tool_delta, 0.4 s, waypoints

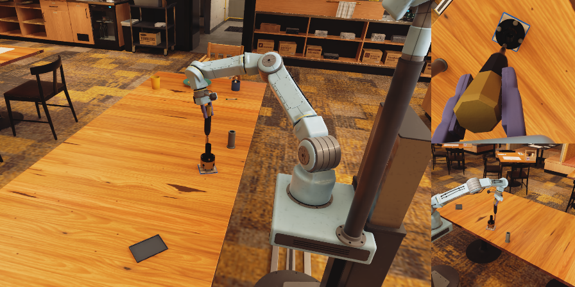R -17 605 1320, 26 94 -23, -66 0 -75, 30. Base. Camera 881, 2 49 87, 100 -4 0

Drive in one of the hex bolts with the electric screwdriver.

R502502502500500499491 B500500500
